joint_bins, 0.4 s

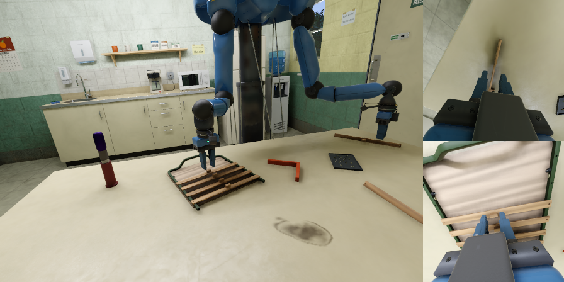R joints 28 6 94 0 -99 133, 427 -400 55, -1 0 -100, -32 95 0, 28. L joints 38 7 90 0 -98 -9, 395 467 45, 0 0 -100, 50 -87 0, 28. Torso joints 715. Base. Camera 1150 -503 412, -93 16 -33, 20 98 -8

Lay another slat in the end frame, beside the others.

128 128 128 128 128 128 75 128 129 111 128 144 128 76 128 128 128 128
